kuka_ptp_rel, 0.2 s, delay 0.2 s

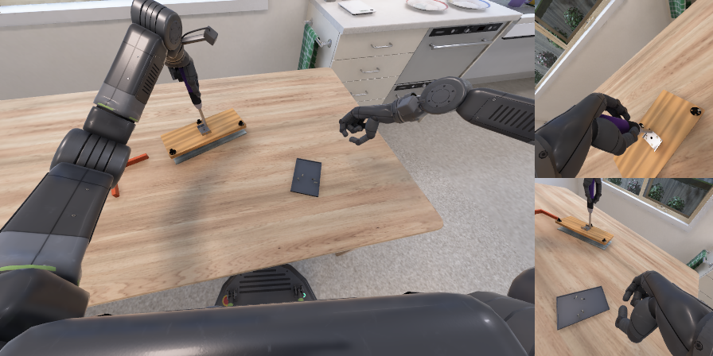R joints 113 71 -116 104 112 -41 -1, 482 -271 155, -13 28 -95, 87 49 2, 2, tips 17 35 106, 18 59 107, 6 43 74, -10 40 66, -22 39 60. L joints 78 18 -42 65 31 -93 33, 674 201 204, -9 4 -100, -98 -17 8, 20, tips 30 -32 121, 24 -67 124, 5 -68 124, -10 -43 56, -22 -42 51. Torso joints 240. Base. Head -3 53. Camera 110 -6 554, 53 -3 -85, -6 -100 0

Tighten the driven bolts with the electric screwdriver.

R: GRIP(1.2)
L: PTP_REL {A1 0.01, A2 -0.01, A3 0.00, A4 -0.05, A5 0.00, A6 0.02, A7 -0.02}
L: GRIP(17.9)
L: SET_thumb({thumb_x -0.9, thumb_y -0.1, thumb_z -0.9})
L: SET_ring({ring_x -1.3, ring_y 0.0, ring_z 1.0})
